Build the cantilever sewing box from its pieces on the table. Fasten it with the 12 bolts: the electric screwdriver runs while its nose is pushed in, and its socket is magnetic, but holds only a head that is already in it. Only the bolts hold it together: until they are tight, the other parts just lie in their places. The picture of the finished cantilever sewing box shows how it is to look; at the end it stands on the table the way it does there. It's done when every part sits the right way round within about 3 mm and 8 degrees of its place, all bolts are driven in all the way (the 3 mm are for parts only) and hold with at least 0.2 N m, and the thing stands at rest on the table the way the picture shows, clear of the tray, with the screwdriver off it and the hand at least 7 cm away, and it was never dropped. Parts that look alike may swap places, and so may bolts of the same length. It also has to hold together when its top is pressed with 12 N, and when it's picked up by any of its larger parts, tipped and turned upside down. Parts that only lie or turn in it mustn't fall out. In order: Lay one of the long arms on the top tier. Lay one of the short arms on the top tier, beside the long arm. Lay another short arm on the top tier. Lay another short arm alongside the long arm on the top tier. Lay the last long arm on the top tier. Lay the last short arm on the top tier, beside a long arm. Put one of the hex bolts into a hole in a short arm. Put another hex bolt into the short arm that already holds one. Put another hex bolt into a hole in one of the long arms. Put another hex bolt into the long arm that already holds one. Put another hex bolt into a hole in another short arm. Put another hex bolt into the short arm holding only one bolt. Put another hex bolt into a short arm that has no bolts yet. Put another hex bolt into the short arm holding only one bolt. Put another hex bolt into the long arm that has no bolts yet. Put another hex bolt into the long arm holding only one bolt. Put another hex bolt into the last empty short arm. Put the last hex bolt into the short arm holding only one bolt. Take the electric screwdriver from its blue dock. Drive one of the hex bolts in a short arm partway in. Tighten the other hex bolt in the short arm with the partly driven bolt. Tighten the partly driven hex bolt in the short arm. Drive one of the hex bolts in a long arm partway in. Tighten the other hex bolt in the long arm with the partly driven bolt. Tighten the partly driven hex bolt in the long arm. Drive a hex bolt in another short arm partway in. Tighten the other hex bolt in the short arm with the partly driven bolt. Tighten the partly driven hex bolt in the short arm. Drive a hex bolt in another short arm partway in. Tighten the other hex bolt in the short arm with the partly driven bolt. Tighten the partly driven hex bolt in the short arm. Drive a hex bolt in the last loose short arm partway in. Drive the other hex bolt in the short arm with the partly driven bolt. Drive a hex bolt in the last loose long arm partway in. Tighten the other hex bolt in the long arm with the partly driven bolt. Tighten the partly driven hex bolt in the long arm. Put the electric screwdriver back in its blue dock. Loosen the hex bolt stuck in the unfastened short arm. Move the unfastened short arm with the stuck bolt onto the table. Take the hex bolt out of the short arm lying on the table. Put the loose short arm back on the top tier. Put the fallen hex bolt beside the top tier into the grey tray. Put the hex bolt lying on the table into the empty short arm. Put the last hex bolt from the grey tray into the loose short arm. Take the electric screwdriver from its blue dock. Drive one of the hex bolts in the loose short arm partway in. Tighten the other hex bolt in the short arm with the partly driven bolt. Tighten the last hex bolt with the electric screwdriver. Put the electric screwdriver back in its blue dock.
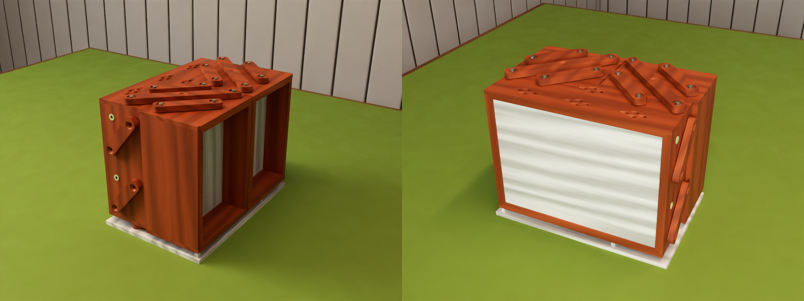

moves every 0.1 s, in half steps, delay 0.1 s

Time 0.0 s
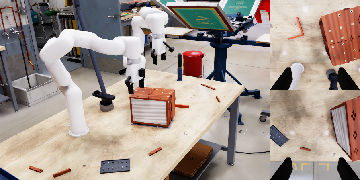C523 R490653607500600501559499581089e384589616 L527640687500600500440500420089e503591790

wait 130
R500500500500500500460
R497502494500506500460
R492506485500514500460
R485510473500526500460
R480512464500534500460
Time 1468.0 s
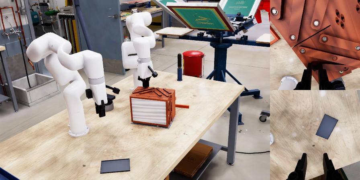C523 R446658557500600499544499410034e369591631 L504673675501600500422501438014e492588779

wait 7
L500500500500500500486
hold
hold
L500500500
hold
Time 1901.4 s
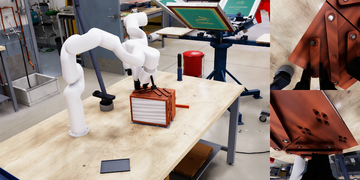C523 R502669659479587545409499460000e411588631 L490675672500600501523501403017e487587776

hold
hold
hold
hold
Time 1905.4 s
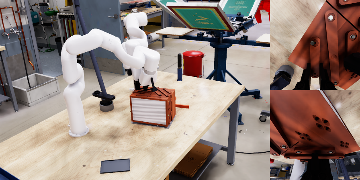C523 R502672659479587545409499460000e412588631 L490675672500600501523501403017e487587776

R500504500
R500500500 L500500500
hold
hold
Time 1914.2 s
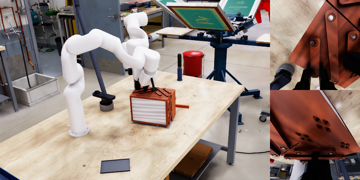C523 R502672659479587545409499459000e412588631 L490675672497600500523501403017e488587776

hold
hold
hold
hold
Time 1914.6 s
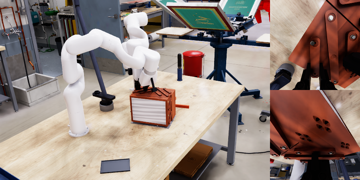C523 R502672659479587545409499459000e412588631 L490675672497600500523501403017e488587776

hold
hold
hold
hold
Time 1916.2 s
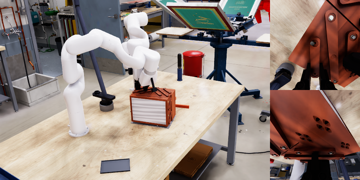C523 R502672659479587545409499459000e412588631 L490674672495600499523500403017e488588777

L500494500500500504500
hold
hold
hold
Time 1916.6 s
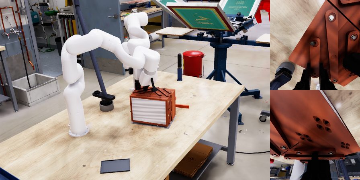C523 R502672659479587545409499459000e412588631 L490674672493600499523500403017e488588777

hold
hold
hold
hold
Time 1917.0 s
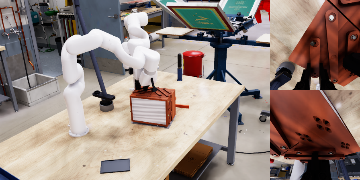C523 R502672659480587545409500459000e412588631 L490674672493600499523501403017e488588777

L500496500
hold
hold
hold
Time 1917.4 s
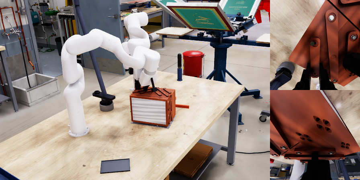C523 R502672659480587545409500459000e412588631 L490674672493600499523500403017e488588777

hold
hold
hold
hold
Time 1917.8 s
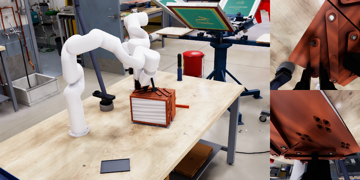C523 R502672659480587545409500459000e412588631 L490674672493600499523500403017e488588777

hold
hold
hold
hold
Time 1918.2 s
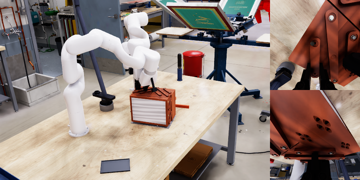C523 R502672659480587545409500459000e412588631 L490674672493600499523500403017e488588777

hold
hold
hold
L500494500500500502500
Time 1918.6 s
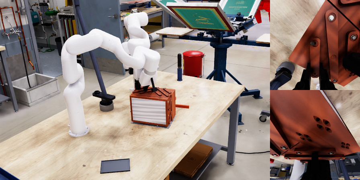C523 R502672659480587545409500459000e412588631 L490674672493600499523500403017e488588777

hold
L500494500498500504500
R498516500 L500492500498500504500
hold
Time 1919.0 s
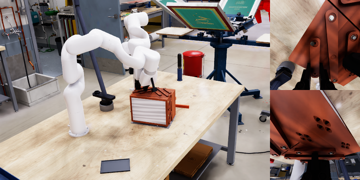C523 R502672659480587545409500459000e412588631 L490674672492600498523500403017e488588777

L500492500500500504500
hold
hold
hold
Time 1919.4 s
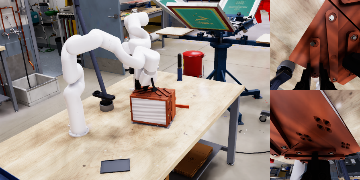C523 R502672659480587545409500459000e412588631 L491674672489599498523501403017e488588777

hold
hold
hold
hold
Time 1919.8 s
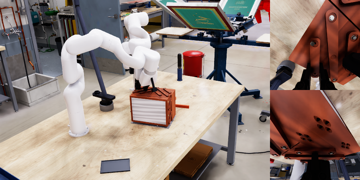C523 R502672659480587545409500459000e412588631 L491674672490599498523501403017e488588777

hold
hold
hold
hold
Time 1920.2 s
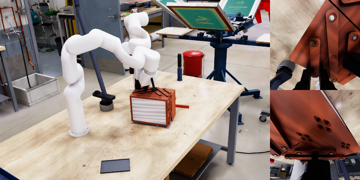C523 R502672659480587545409500460000e412588631 L491674672490599498523501403017e488588777

hold
hold
hold
hold
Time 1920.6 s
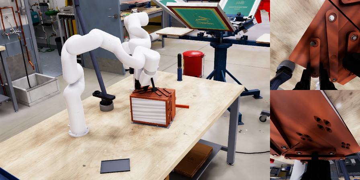C523 R502672659480587545409500459000e412588631 L491674672490599498523501403017e488588777

hold
hold
hold
hold
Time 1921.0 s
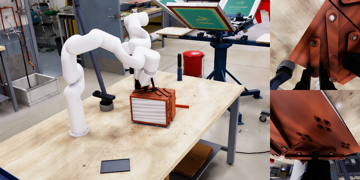C523 R502672659480587545409500460000e412588631 L491674672490599498523501403017e488588777

hold
hold
hold
hold
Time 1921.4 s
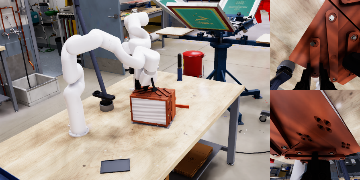C523 R502672659480587545409500460000e412588631 L491674672489599498523501403017e488588777

L500494500498500502500
L500492500498500504500
L500492500498500504500
L500490500500500504500
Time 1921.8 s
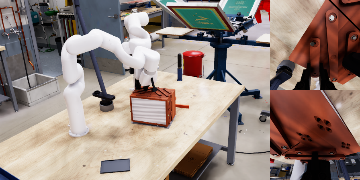C523 R502672659480587545409500460000e412588631 L491674672489599497523500403017e488588778

L500490500498500504500
L500490500498500504500
hold
hold
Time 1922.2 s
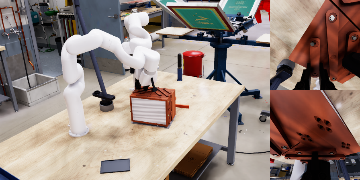C523 R502672659480587545409500460000e412588631 L491674672487599497523500403017e488588778

L500490500500500502500
hold
R496518500
L500492500
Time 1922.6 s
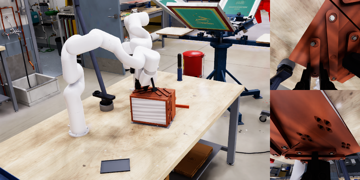C523 R502672659480587545409500460000e412588631 L491673672486599497523501403017e488588778

hold
hold
hold
hold
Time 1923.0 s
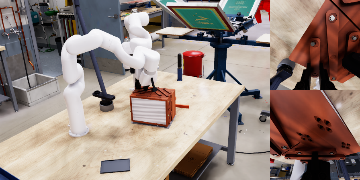C523 R502672659480587545409500460000e412588631 L491673672486599497523501403017e488588778

hold
hold
hold
hold
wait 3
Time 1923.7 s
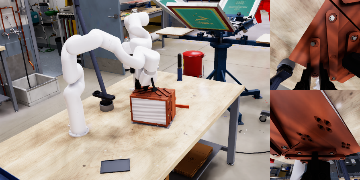C523 R502672659480587545409500460000e412588631 L491673672486599497523501403017e488588778

hold
hold
hold
hold
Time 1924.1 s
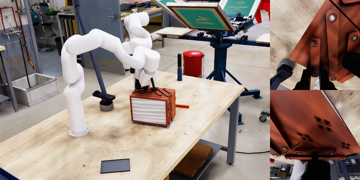C523 R502672659480587545409500460000e412588631 L491673672486599497523501403017e488588778

hold
hold
hold
hold
hold
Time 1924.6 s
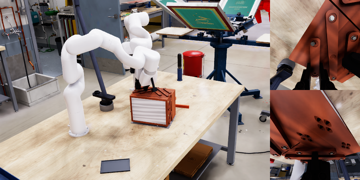C523 R502672659480587545409500460000e412588631 L491673672486599497523500403017e488588778

hold
hold
hold
hold
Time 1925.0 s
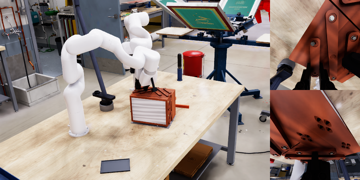C523 R502672659480587545409500460000e412588631 L491673672486599497523501403017e488588778

hold
hold
hold
hold
hold
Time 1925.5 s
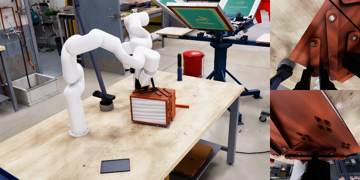C523 R502672659480587545409500460000e412588631 L491673672486599497523501403017e488588778

hold
hold
hold
hold
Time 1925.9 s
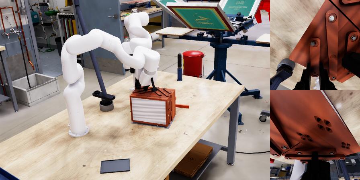C523 R502672659480587545409500460000e412588631 L491673672486599497523500403017e488588778

hold
hold
hold
hold
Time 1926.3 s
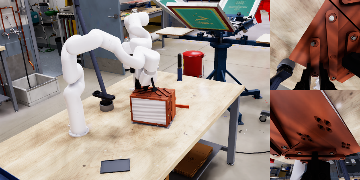C523 R502672659480587545409500460000e412588631 L491673672486599497523500403017e488588778

hold
hold
hold
hold
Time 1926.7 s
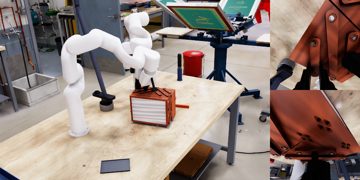C523 R502672659480587545409500460000e412588631 L491673672486599497523501403017e488588778

hold
hold
hold
hold
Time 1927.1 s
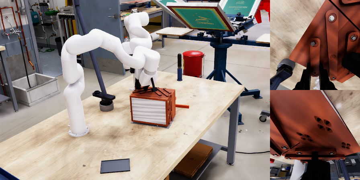C523 R502672659480587545409500460000e412588631 L491673672486599497523500403017e488588778

hold
hold
hold
hold
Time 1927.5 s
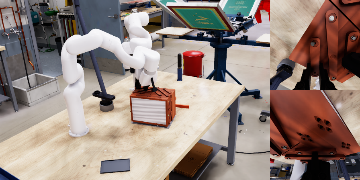C523 R502672659480587545409500460000e412588631 L491673672486599497523500403017e488588778

hold
hold
hold
hold
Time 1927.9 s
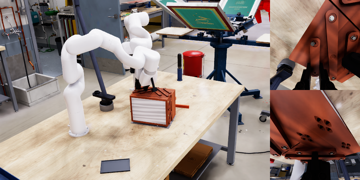C523 R502672659480587545409500460000e412588631 L491673672486599497523500403017e488588778

hold
hold
hold
hold
hold
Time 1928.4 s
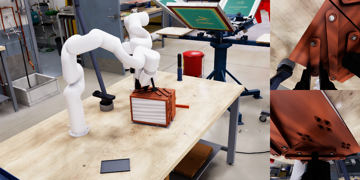C523 R502672659480587545409500460000e412588631 L491673672486599497523500403017e488588778

hold
hold
R494520499
hold
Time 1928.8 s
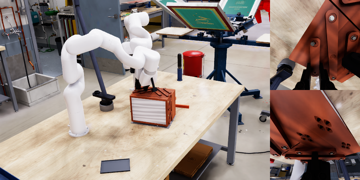C523 R502672659480587545409500460000e412588631 L491673672486599497523500403017e488588778

R494522499
hold
hold
hold
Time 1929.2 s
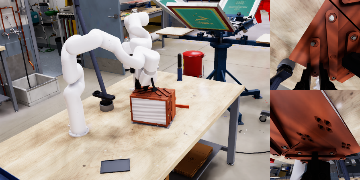C523 R502672659480587545409500460000e412588631 L491673672486599497523500403017e488588778

R494524499
hold
hold
R494522499
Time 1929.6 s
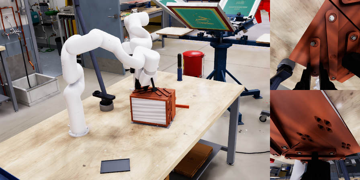C523 R502672659480587545409500460000e412588631 L491673672485599497523500403017e488588778

hold
hold
hold
hold
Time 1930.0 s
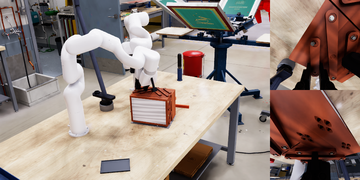C523 R502672659480587545409500460000e412588631 L491673672486599497523500403017e488588778

hold
hold
hold
hold
